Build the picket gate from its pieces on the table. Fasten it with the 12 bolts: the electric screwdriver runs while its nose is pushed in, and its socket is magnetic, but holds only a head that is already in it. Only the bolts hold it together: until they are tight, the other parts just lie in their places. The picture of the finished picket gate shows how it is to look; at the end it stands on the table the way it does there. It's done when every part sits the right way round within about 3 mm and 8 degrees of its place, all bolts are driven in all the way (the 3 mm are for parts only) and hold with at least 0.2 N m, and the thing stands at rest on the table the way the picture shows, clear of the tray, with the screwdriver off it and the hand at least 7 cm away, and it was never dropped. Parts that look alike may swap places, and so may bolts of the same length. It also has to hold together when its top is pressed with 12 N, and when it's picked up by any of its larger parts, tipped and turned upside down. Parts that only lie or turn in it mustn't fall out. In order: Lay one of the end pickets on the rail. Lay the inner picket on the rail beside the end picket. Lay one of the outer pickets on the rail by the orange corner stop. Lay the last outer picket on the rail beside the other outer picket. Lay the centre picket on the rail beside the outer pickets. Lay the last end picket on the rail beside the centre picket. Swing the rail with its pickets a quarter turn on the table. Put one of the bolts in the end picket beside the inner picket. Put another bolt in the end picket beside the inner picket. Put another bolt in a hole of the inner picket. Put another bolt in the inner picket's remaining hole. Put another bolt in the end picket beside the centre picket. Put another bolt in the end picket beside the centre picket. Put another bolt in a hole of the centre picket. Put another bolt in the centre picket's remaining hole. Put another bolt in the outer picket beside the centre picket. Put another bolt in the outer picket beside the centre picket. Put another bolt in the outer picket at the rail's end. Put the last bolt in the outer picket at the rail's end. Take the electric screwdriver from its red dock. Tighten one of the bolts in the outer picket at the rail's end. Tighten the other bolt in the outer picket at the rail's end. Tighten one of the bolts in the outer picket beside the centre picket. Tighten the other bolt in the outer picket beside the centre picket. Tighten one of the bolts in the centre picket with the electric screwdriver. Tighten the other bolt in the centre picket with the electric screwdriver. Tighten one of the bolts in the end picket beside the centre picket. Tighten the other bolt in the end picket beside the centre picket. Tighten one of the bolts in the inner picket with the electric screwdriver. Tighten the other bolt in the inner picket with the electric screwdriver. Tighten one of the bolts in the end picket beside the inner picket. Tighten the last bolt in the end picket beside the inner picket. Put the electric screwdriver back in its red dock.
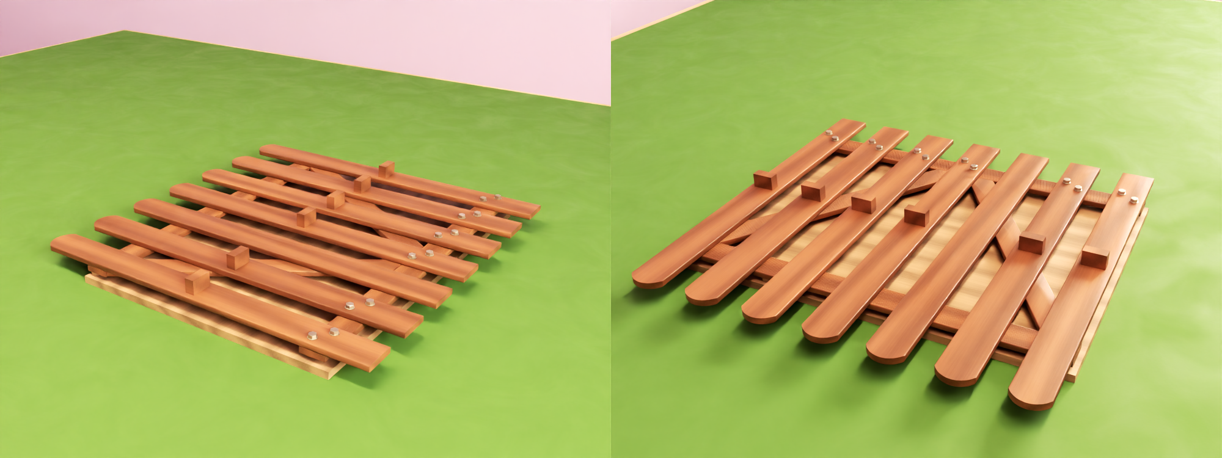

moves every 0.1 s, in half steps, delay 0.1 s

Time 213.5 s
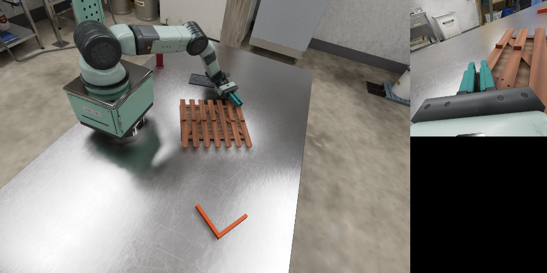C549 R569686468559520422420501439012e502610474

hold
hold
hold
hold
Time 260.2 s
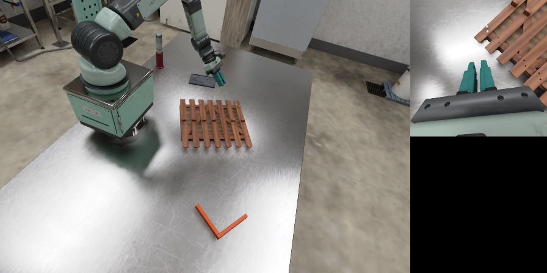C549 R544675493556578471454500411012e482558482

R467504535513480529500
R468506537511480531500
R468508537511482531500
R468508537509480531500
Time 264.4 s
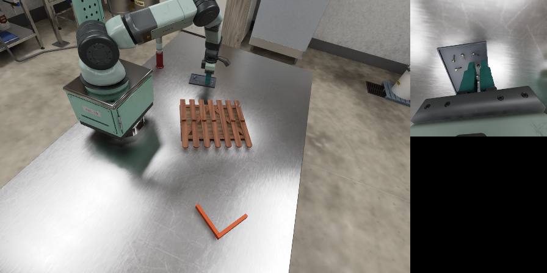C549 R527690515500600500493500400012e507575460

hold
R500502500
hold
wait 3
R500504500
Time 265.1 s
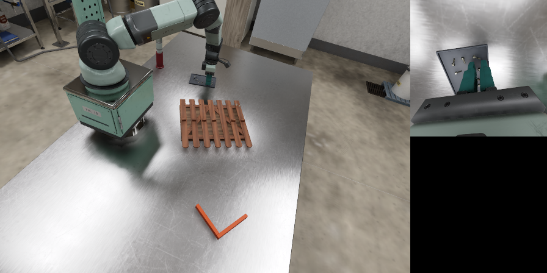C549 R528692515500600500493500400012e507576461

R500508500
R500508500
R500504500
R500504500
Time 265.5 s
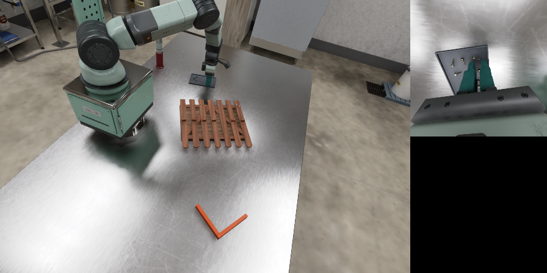C549 R528693515500600500493500400012e507577461

R500504500
R500504500
R500500500
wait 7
R500500500500500500488
hold
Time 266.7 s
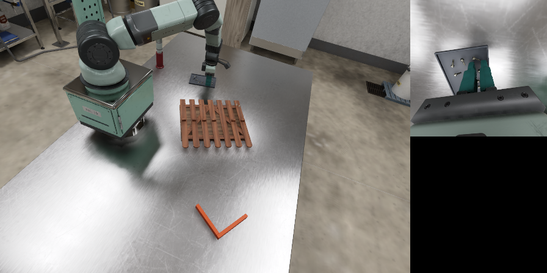C549 R528693515500600500493500400012e507577461

hold
hold
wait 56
R500492500
R498482500
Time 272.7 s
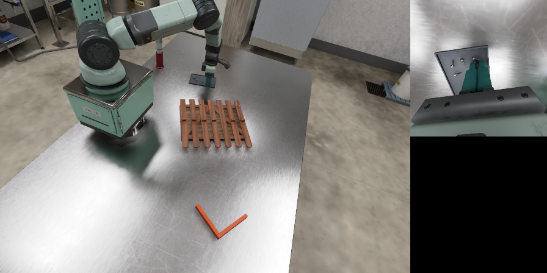C549 R528693515500600500493500400006e507577461

R502468496502504498500
R509460489499506492500
R518460478498510482500
R521464468495516474500
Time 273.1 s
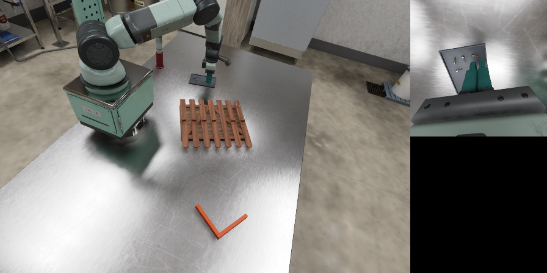C549 R529687514503600500490500400006e506571460

R524470461495518470500
R526474459493520469500
R526478457491520469500
R526478457491520469500
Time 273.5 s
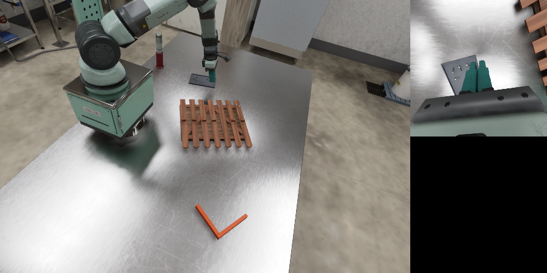C549 R534681506522597495478500402006e498559465

R526482457491520469500
R524486457489520469500
R524486459487520469500
R524488459485520471500
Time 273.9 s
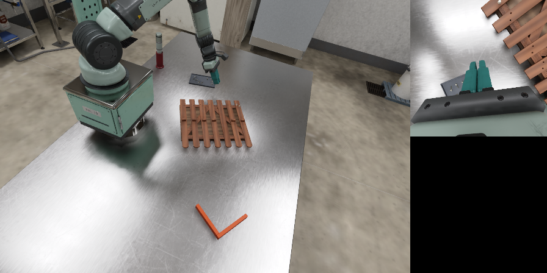C549 R539677497542589484464500407006e487555475

R522490460485520471500
R524490459485520471500
R524492459483520472500
R524494459481520472500
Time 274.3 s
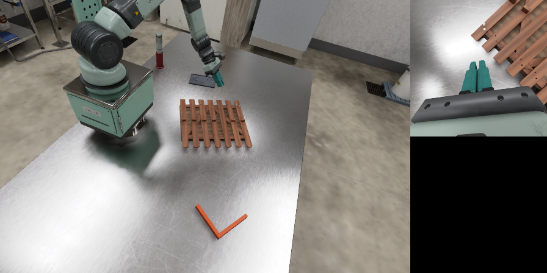C549 R544675489556577469451500413006e480558484

R522496460481520472500
R522496462481520474500
R520498462479520474500
R522500462479520474500
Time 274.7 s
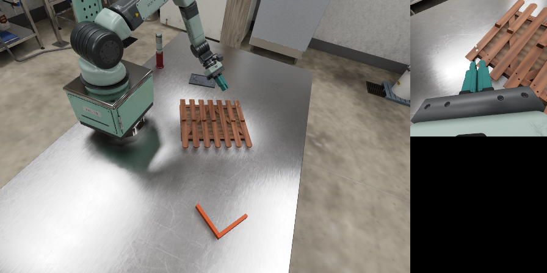C549 R549674481564560451439500421006e478567491

R523502464478518476500
R523506466478518478500
R521512466476520478500
R521514466478518480500
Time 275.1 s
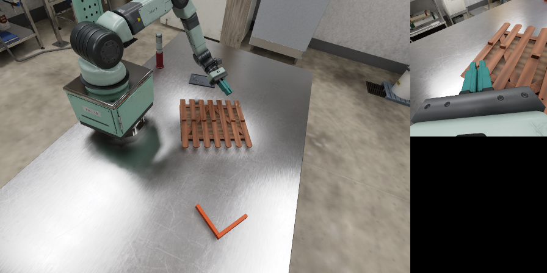C549 R554674473564539434428500430006e479580495

R515522472482514484500
R512530481487510489500
R507532489491506493500
R504526496
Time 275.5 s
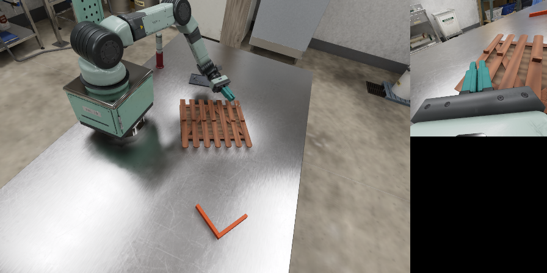C549 R557679467560522423421500439006e482596495

R500514500
hold
hold
hold
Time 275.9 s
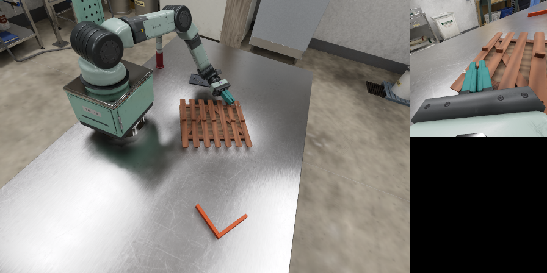C549 R557682467560520422421500439006e483601495

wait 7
R500502500
R500504502
R500504502
R500506502
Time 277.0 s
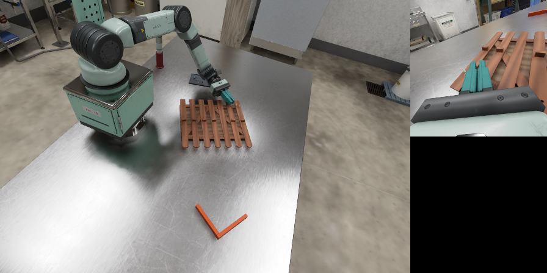C549 R557683467560520422421500439006e483602495

R500506500
R500508500
R500506498
R498506498
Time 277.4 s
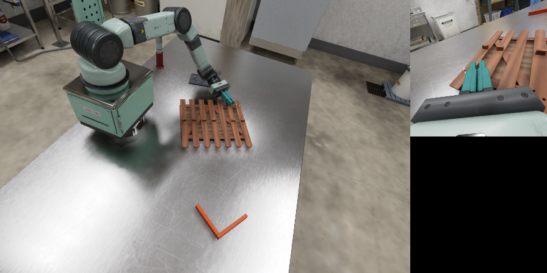C549 R557684467560520422421500439006e483603494

R500504500
R500504500
R500504500
R498504500
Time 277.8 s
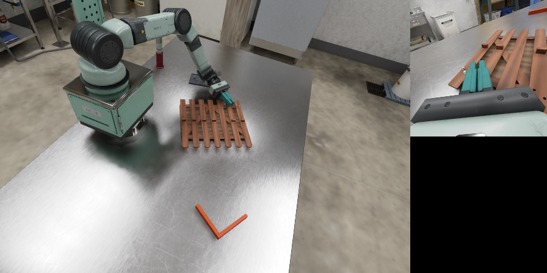C549 R557685467560520422421500439006e483604494

R498504500
R500504500
R500504500
R500504500
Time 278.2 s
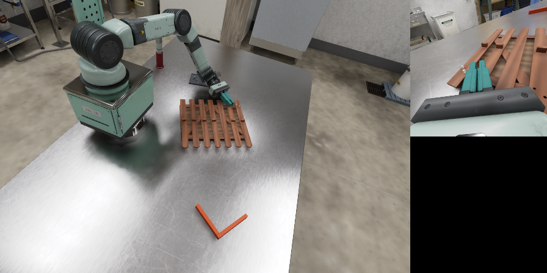C549 R557686467560520422421500439006e483605494

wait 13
R500502500
R500500500500500502514
R500500500500500502506
hold
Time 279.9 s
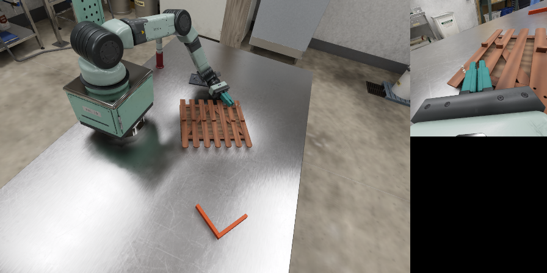C549 R557686467560520422421500439006e483605494

hold
hold
hold
hold
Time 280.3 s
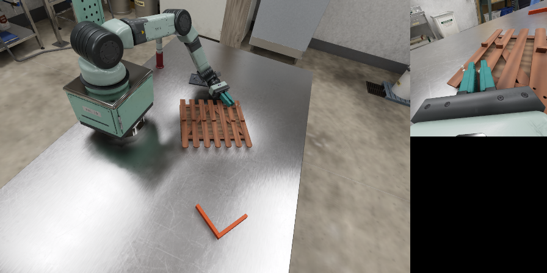C549 R557686467559520422421500439012e483605494

hold
hold
hold
hold
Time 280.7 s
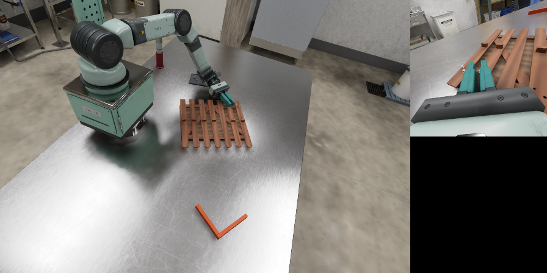C549 R557686467559520422421500439012e483605494

hold
hold
hold
hold
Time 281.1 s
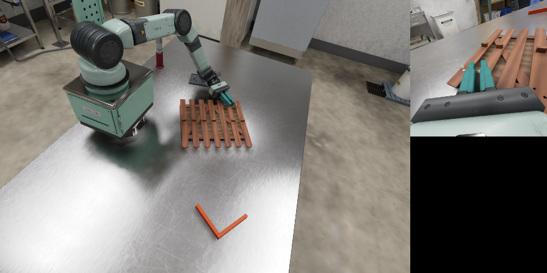C549 R557686467559520422421500439012e483605494

hold
hold
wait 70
R500496500
R500486500
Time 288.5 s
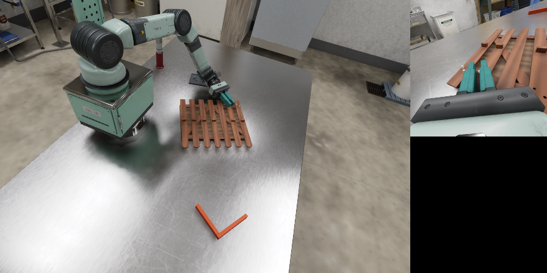C549 R557686467559520422421500439012e483605494

R502476502
R505474510502496502500
R512476523506492503500
R522480544511484507500
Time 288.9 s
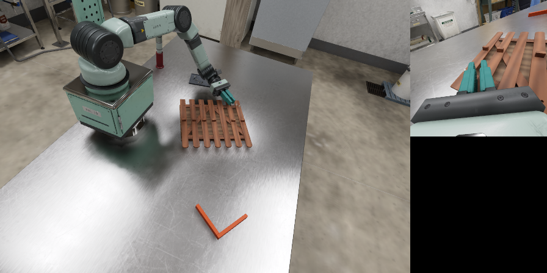C549 R558682467560521423421500438012e483601495

R532484559513478513500
R535486569514472515500
R533488567516470517500
R527488568516468519500
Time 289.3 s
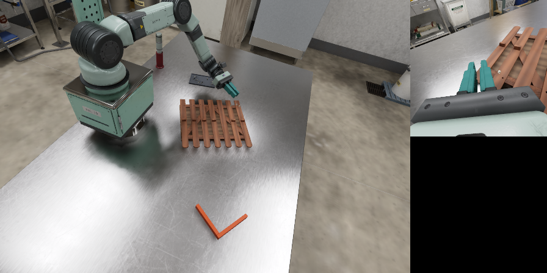C549 R564678479569532435431500427012e482592495

R525488566514468519500
R518494563512470519500
R516496557512470519500
R511496555512470521500
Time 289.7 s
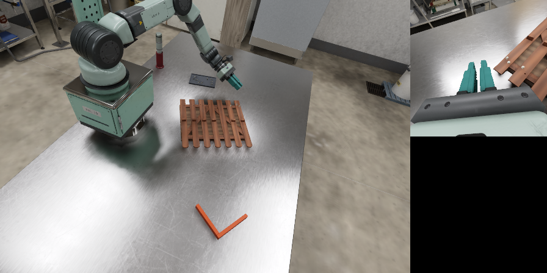C549 R569676493576547455449499414012e482583493

R507494556510468521500
R501496550508468521500
R498500544506470521500
R496500543506470523500
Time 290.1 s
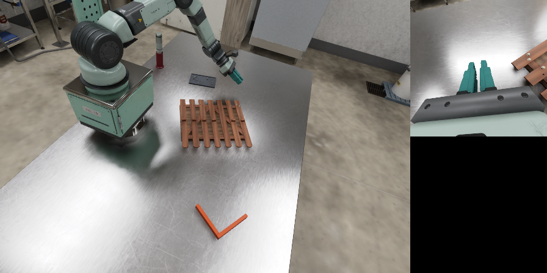C549 R570675504575561476470500405012e483575490

R492500539504470524500
R487500535504468524500
R483500532502470524500
R479500528500470524500
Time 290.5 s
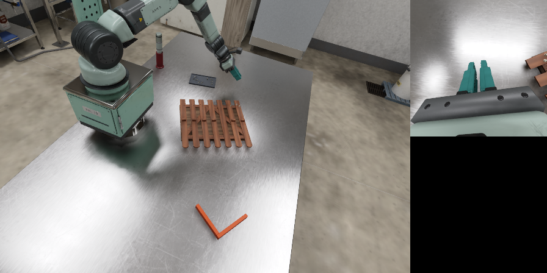C549 R568675512567574494491500400012e487569485

R473500527500470524500
R468502523498468524500
R466502521498468522500
R461504514496468522500
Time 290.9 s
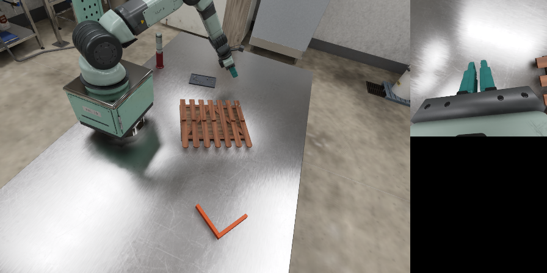C549 R563675518554584507513499401012e493565475

R455504510494470523500
R452504507492470523500
R446506505492468523500
R446506501492470521500
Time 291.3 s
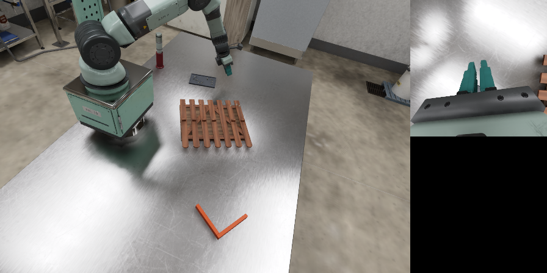C549 R554676520537592513535499406012e500564464

R444506502490470521500
R440508498488470521500
R433508493488470519500
R427512489486468519500
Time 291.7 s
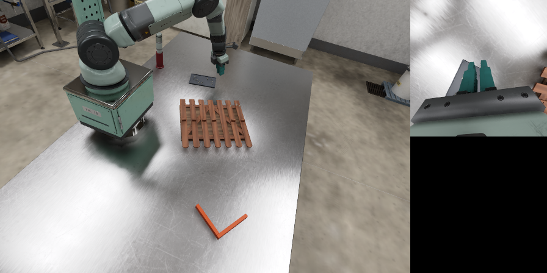C549 R542677520520597513555500416012e505566457

R428514487486470517500
R426516483485472516500
R432514481487476513500
R448516483489482511500
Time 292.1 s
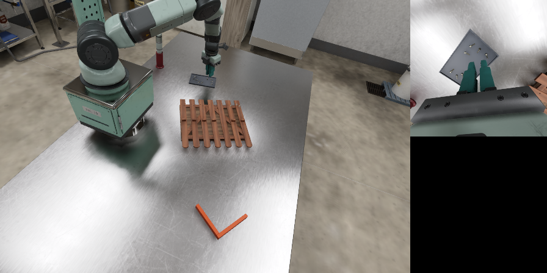C549 R527680518506600506572500430012e506567456

R463518488493488507500
R480520496496494504500
R494518499498498502500
hold
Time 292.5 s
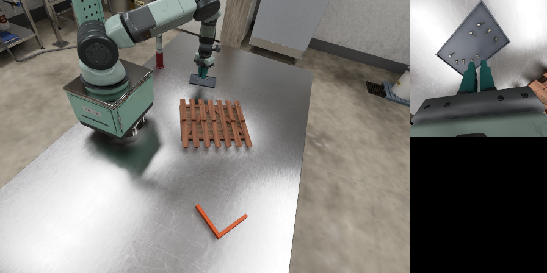C549 R518683515500600500578500438012e506569457

hold
hold
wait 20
R500502500
R502506502
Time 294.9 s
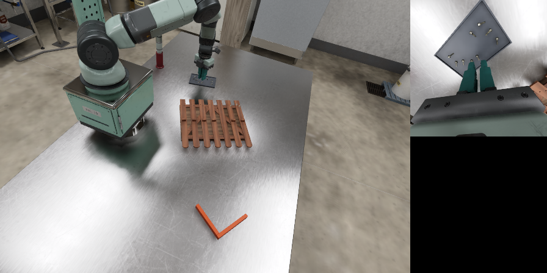C549 R518685515500600500578500438012e507570457

R505514508500498500500
R512520515
R514522519500498500500
R514522519500498498500
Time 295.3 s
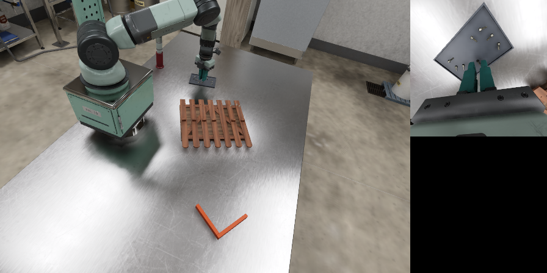C549 R520688517500600500579500438012e507573458

R508520515
R505514508500498500500
R502508502
hold
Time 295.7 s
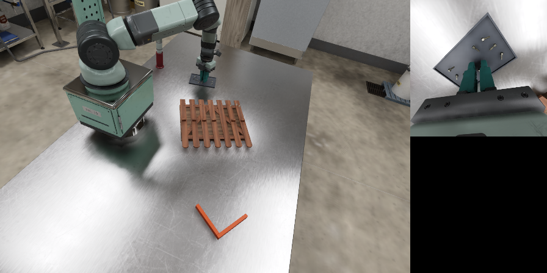C549 R522691520500600500580500440012e507578461

hold
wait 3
R500502500
R500506500
R500508500
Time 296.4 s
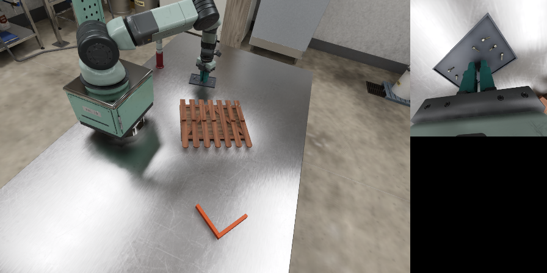C549 R522692520500600500580500440012e507578461

R500506500
R500506500
hold
R498504500
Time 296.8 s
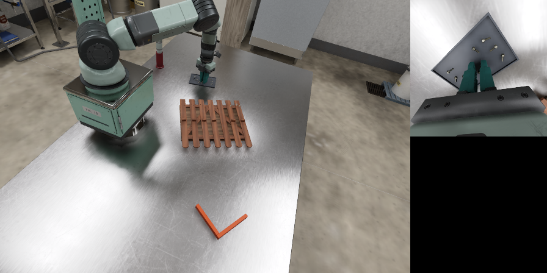C549 R522693520500600500580500440012e507579461

hold
R498504500
R500500500
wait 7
R500500500500500500488
hold
hold
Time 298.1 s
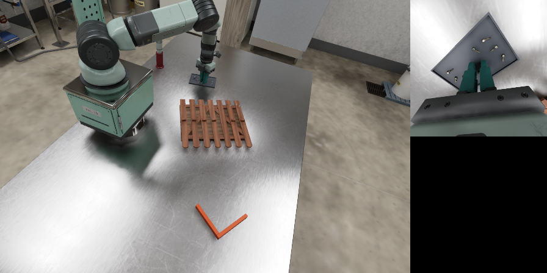C549 R521693520500600500580500440012e507579461

hold
hold
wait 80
R500492500
R500482500
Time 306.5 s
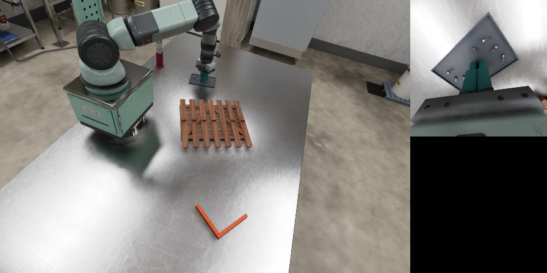C549 R521693520500600500580500440006e507579461

R506472503502502498500
R517468504504506498500
R537468508507514493500
R559472512511522491500
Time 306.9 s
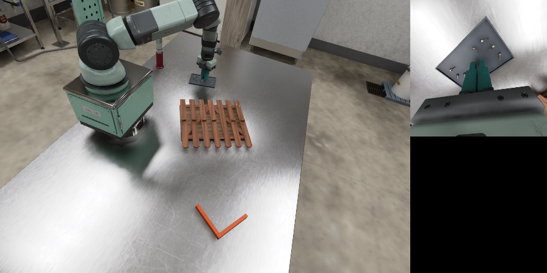C549 R523688520501600501579500438006e507576460

R574474515515526486500
R582476512516530482500
R579480510516532480500
R573482507514530481500
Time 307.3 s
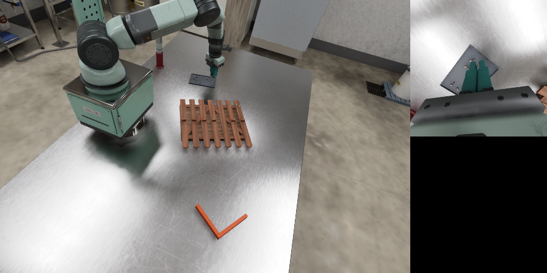C549 R537683523511599510566500425006e507573458

R569484503512530481500
R566484499512530481500
R560486496512532479500
R558486492510532477500
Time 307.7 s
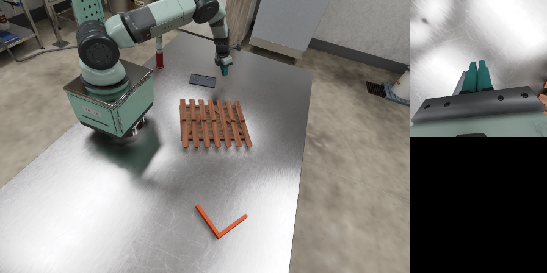C549 R552679524527595515548500412006e505571460

R551488489508532477500
R545488484506530477500
R538490480506532477500
R534490479504532478500
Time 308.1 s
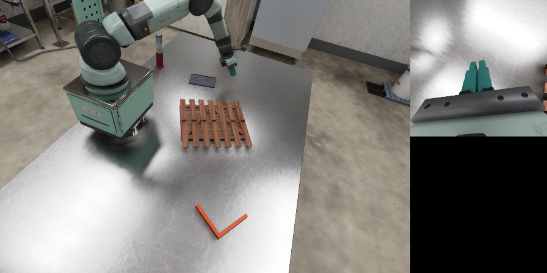C549 R563677521545588512527500404006e500568468

R528492475502532476500
R526490473502532476500
R519492470500532476500
R515492466500532476500
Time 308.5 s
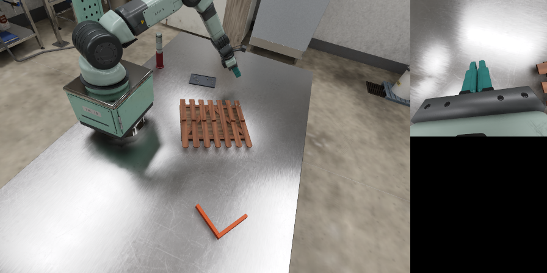C549 R569675516561579502504500400006e491568480

R509494465498530476500
R506494461496532476500
R502496458494532477500
R496498456494532477500
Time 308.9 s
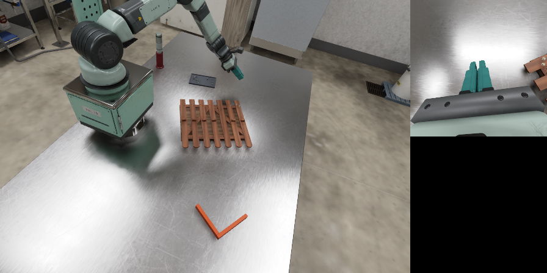C549 R572673509572568486481500402006e484572488

R489502451492532479500
R487500449492532479500
R483500447490532479500
R480500444488532479500
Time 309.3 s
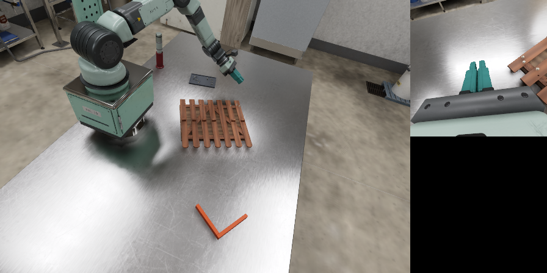C549 R570673499577555466460500409006e480578493

R474502440486532479500
R470506437486532481500
R465508433486532481500
R463508431484532483500
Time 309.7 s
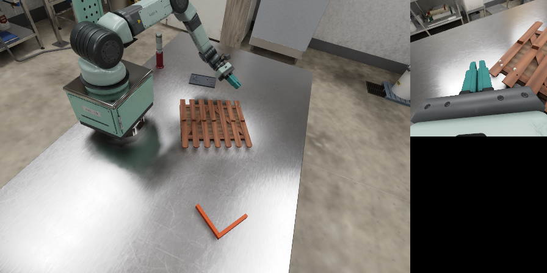C549 R565673486573539444440500420006e478585497

R463510435484528485500
R464514441487526487500
R469520453489520489500
R479524466491514493500
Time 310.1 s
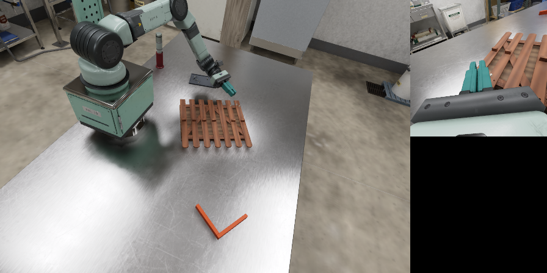C549 R557676473564525427425500434006e478593498

R488524483496508496500
R495524494
R498518500
hold
